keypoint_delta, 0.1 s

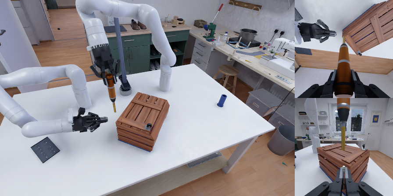R -221 625 554, 92 15 35, 36 0 -93, 2. L -157 382 577, 24 89 -39, 86 -1 51, 31. Camera 807, 2 64 77, 100 -3 0

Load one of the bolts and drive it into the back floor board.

R500500500500500500500500500 L469506489472498480522498511
